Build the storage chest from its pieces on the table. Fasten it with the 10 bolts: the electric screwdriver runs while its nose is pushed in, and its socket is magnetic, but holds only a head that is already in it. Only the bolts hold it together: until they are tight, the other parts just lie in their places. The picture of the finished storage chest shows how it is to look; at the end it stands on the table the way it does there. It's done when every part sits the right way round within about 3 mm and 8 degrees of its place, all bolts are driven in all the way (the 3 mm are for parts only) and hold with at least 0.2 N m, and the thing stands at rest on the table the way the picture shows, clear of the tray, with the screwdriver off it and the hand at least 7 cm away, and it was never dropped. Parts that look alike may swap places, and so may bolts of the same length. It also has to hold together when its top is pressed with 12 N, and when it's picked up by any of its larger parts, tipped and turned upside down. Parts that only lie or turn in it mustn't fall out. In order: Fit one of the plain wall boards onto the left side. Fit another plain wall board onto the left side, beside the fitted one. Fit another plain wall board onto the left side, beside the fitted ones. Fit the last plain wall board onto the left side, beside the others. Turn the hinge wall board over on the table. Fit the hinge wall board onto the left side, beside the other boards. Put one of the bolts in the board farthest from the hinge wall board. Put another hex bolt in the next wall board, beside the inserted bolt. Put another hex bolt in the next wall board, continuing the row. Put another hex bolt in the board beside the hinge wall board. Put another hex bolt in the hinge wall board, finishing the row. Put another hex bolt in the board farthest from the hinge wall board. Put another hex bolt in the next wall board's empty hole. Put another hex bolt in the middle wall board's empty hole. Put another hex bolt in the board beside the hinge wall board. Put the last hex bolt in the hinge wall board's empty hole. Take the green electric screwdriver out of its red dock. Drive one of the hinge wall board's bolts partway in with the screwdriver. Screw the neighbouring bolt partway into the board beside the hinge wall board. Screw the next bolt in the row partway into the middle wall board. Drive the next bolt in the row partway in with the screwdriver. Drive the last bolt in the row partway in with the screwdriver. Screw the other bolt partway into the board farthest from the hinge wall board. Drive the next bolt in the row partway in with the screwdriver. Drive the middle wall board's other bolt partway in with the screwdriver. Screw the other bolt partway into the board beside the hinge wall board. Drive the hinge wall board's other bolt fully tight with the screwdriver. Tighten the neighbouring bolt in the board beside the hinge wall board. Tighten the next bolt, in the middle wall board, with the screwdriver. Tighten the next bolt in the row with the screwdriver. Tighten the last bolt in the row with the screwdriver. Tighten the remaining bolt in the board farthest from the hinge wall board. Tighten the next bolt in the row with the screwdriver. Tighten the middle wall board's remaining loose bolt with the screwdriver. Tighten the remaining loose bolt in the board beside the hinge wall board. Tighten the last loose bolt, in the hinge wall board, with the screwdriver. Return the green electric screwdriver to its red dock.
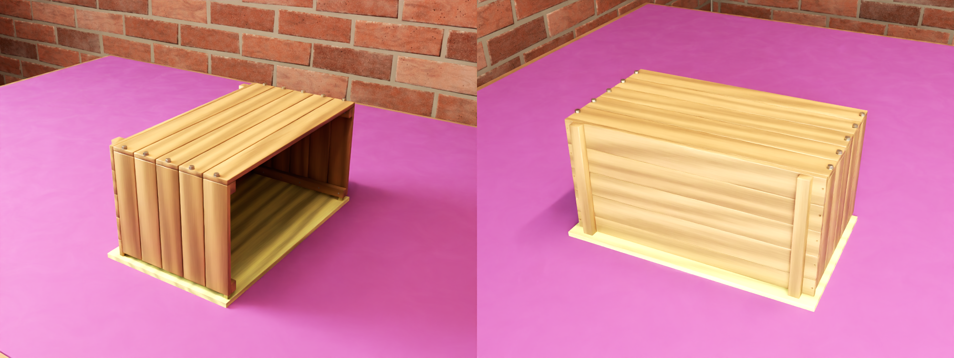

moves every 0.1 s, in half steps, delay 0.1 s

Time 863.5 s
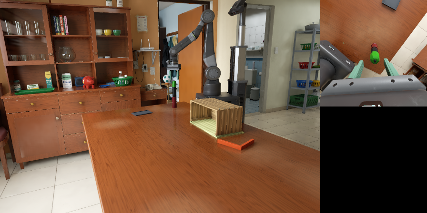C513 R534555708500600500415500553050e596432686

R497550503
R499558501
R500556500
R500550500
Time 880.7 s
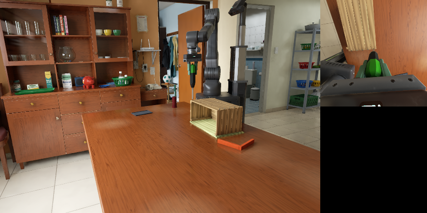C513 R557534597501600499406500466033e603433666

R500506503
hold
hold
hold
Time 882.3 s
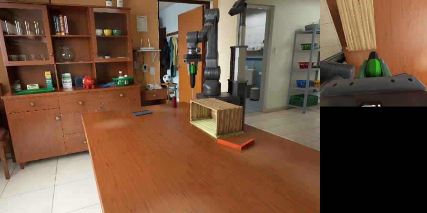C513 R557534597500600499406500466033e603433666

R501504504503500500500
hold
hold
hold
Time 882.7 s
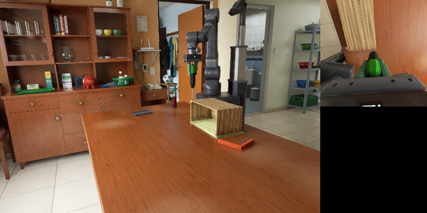C513 R557534597500600499406500466033e603433666

hold
hold
hold
hold
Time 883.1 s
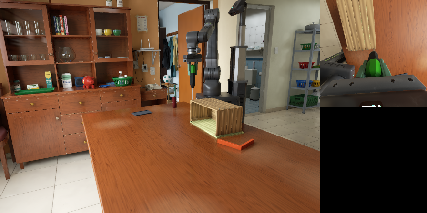C513 R557534597500600499406500466033e603433666

hold
R500500503
R500496503
R500490503
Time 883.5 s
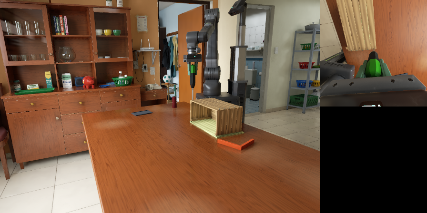C513 R557534597500600500406500466033e603433666

R501484504
R501482504
hold
hold
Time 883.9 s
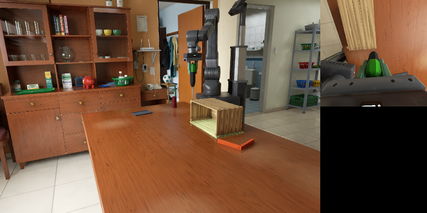C513 R557532597500600500406500466033e603433667

hold
hold
hold
hold
hold
hold
hold
hold
hold
hold
hold
hold
hold
hold
hold
hold
hold
hold
hold
R500496503
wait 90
R503496503
R511492506
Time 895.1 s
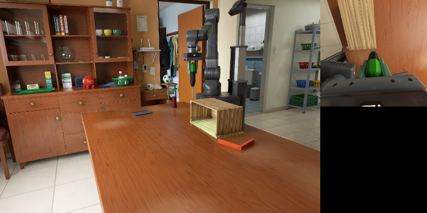C513 R557532597500600500406501466033e603433667

R520488508
R528484511
R530486513
R525492511
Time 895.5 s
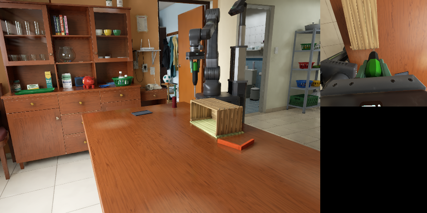C513 R563530599500600500406500466033e606432671

R518498507
R508504503
R501510501
R497510503
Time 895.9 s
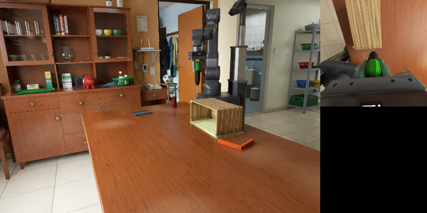C513 R565531600500600500406500466033e606432672

R497508503
R499508501
R500508503
R500510503
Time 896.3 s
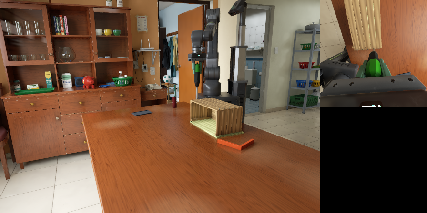C513 R565533600500600500406500466033e606432671

R500508503
hold
R500506503
hold
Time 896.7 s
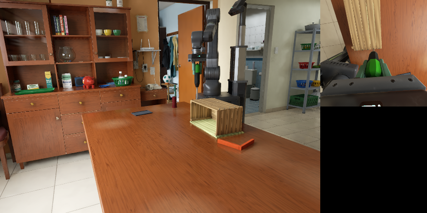C513 R565534600500600500406500466033e606432670

hold
hold
hold
hold
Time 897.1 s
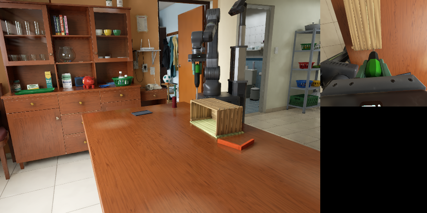C513 R565534600500600500406500466033e606432670

hold
hold
hold
hold
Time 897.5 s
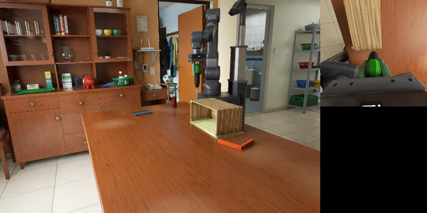C513 R565534600500600500406500466033e606432670

hold
hold
hold
hold
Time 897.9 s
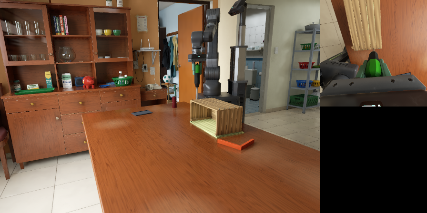C513 R565534600500600500406500466033e606432670

hold
hold
R501504504
hold
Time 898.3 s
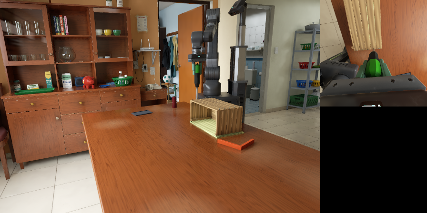C513 R565534600500600500406500466033e606432671

hold
hold
R500506503
hold
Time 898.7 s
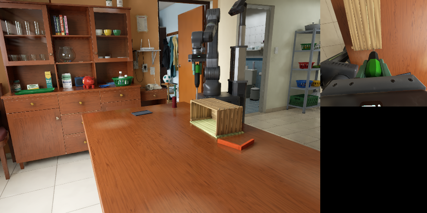C513 R565534600500600500406500466033e606432671

hold
hold
hold
hold
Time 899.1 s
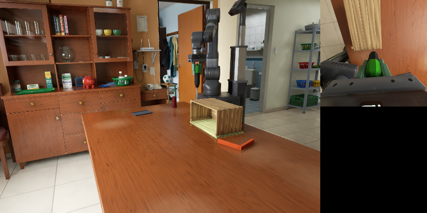C513 R565534600500600500406500466033e606432670

hold
hold
hold
hold
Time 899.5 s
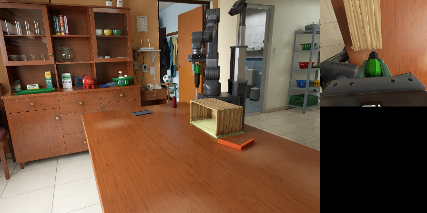C513 R565535600500600500406500466033e606432670

hold
R500500506
R500494506
R500486503
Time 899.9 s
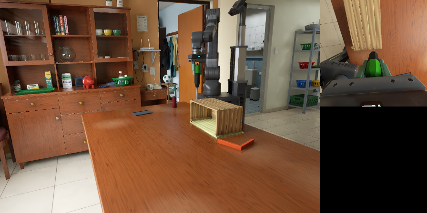C513 R565534600500600499406500466033e606432671

R500482503
R500484503
hold
hold
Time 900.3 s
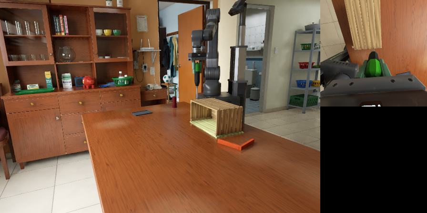C513 R565532600500600500406501466033e606432672

hold
hold
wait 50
R501496504
R509494506
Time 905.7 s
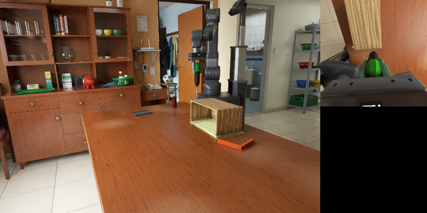C513 R565532600500600500406501466033e606432672

R517492508
R527488513
R531486517
R528488514
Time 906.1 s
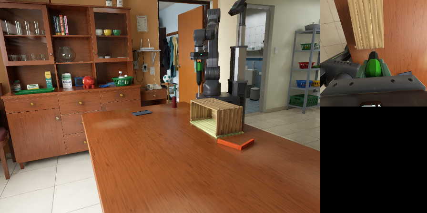C513 R571530603500600500406500466033e608431676

R518494510
R510502504
R501508501
R499512501
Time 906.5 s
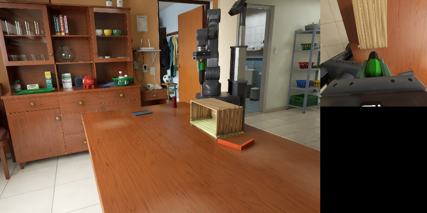C513 R573531603500600500406500466033e609431678

R499512501
R499510501
R499508501
R500508503
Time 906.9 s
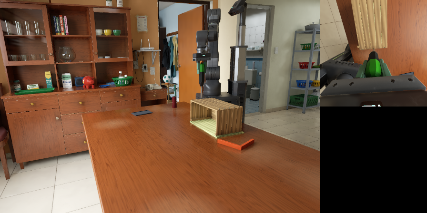C513 R573533603501600500406500466033e609431676

R500508503
R499508501
hold
hold
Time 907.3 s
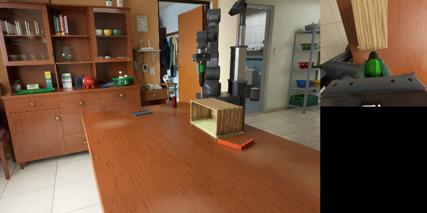C513 R573534603500600499406500466033e609431676

R500508503
hold
hold
hold
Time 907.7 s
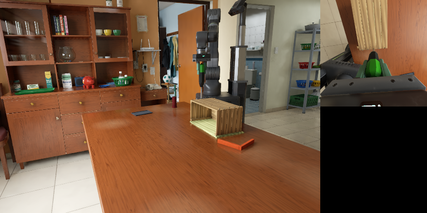C513 R573534603500600500406500466033e608431676

hold
hold
hold
hold
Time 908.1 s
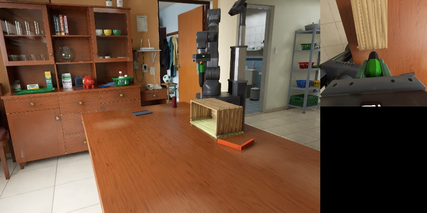C513 R573534603500600500406500466033e608431676

hold
hold
hold
hold
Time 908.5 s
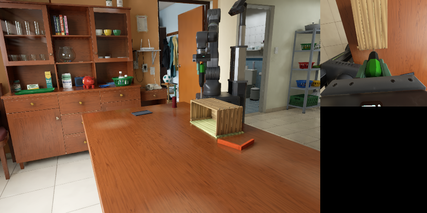C513 R573534603500600500406500466033e608432676

R500506503
hold
hold
hold
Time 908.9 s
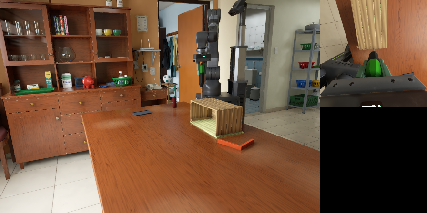C513 R573534603500600500406500466033e608432676

hold
hold
hold
hold
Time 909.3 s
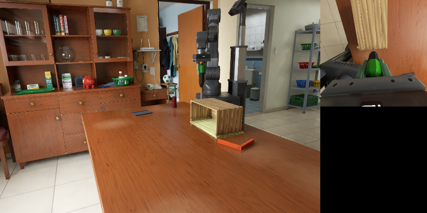C513 R573534603500600500406500466033e608432676

hold
hold
hold
hold
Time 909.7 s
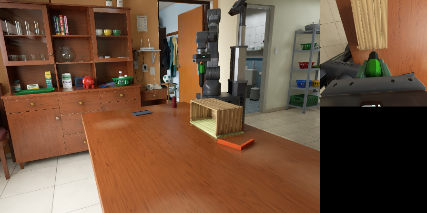C513 R573534603500600500406500466033e608432676

hold
hold
R500500503
R500496503
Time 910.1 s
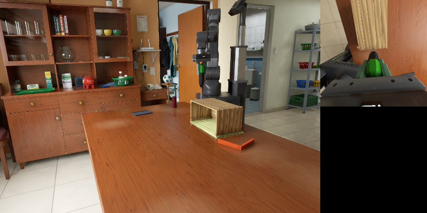C513 R573534603500600500406500466033e608432676

R500488503
R500484503
R500486503
hold
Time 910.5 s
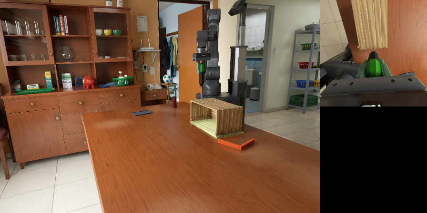C513 R573532603500600500406501466033e609431677

hold
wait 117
R501494501
R507492504
R516490507
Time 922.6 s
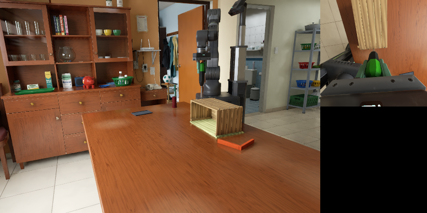C513 R573532603500600500406501466033e609431677

R525486511
R533484513
R527488513
R518496510
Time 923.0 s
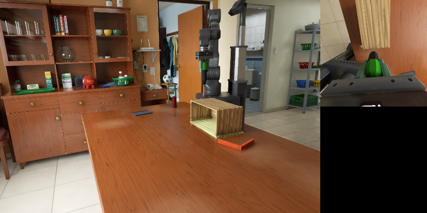C513 R579530605500600500406500466033e610431682

R509504506
R503508503
R501510501
R499510501
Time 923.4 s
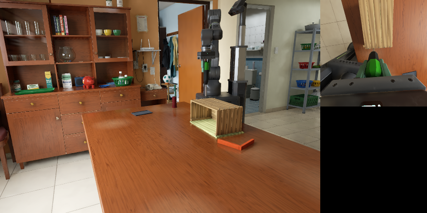C513 R581531605500600500406500466033e610431682

R499510501
R500510503
R500508503
R500506503
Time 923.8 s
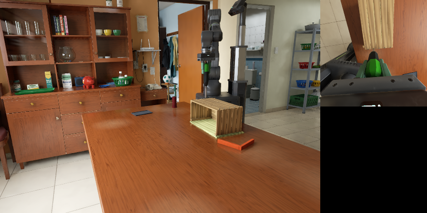C513 R581534605500600500406500466033e610431681

hold
R499506501
hold
hold
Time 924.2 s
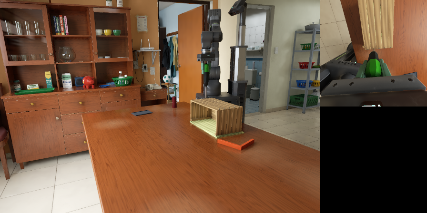C513 R581534605500600500406500466033e610431681

hold
hold
hold
R499504501
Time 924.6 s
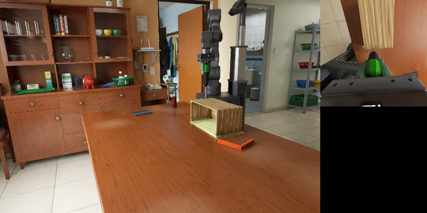C513 R581534605500600500406500466033e610431681

hold
hold
hold
hold
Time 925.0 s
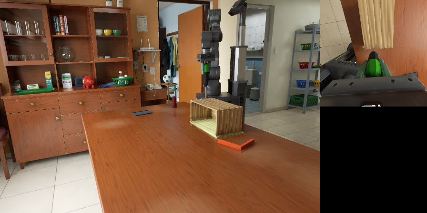C513 R580534605500600500406500466033e610431681

hold
hold
hold
hold
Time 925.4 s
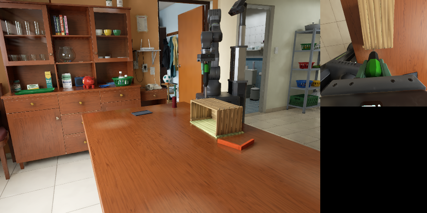C513 R580534605500600500406500466033e610431681

R499504501
hold
hold
R500504503
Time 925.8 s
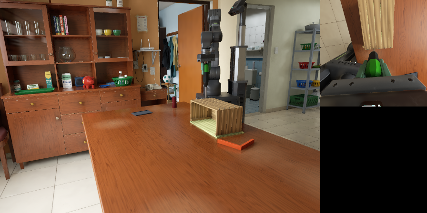C513 R580534605501600500406501466033e610431680

hold
R499504501
hold
hold
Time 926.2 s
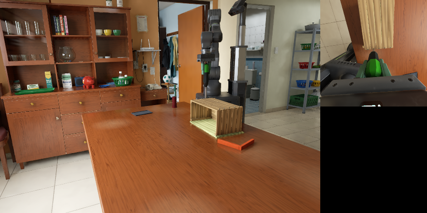C513 R580535605501600500406501466033e610431680

hold
hold
hold
hold
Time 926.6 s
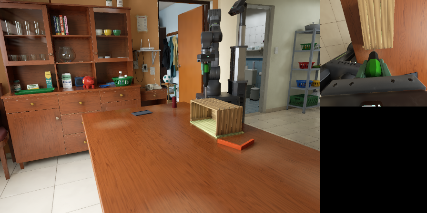C513 R580535605501600500406501466033e610431680

hold
hold
R500500503
R500496503
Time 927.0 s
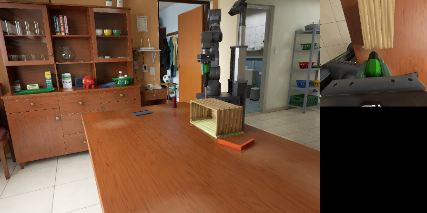C513 R580535605501600500406501466033e610431681

R500490503
R499484501
R499482501
hold
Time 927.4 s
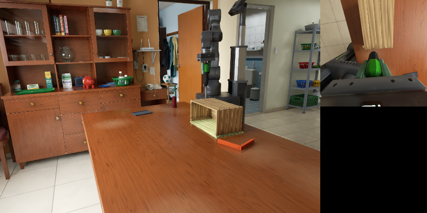C513 R580532605500600500406500466033e610431682

hold
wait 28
R501496501
hold
hold
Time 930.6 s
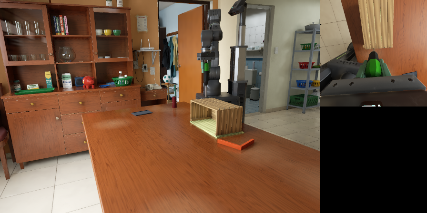C513 R581532605500600500406500466033e610431682

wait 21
R501496504
R509494506
R517490508
R528486511
R530486513
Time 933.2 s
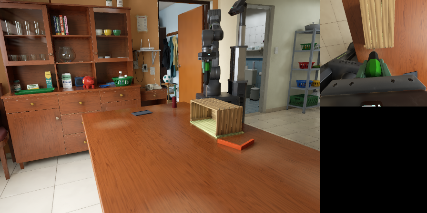C513 R583531606500600500406500466033e611431685

R525490511
R517496508
R507502504
R500508503
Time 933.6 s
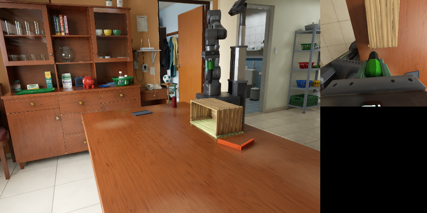C513 R588530608500600500406500466033e611431688

R499510501
R499510501
R499510501
R499508501
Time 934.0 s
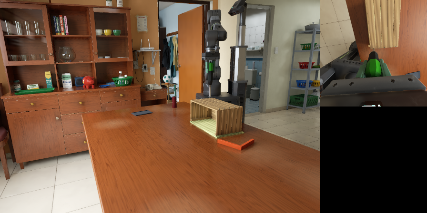C513 R588533608500600500406500466033e611431687

R500508503
R500510503
R499508501
R499506501
